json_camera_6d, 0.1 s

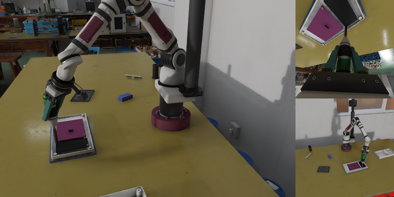R -337 55 866, -45 71 55, -43 37 -83, 37. Camera 1303, 0 -91 -41
{"arm": {"position": [-0.337, 0.055, 0.866], "rotation": [0.784, 0.606, -0.135, -0.427, 0.367, -0.826], "gripper": 0.037}}

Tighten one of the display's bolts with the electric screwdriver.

{"arm": {"position": [-0.336, 0.057, 0.867], "rotation": [0.785, 0.604, -0.137, -0.428, 0.369, -0.825], "gripper": 0.000}}
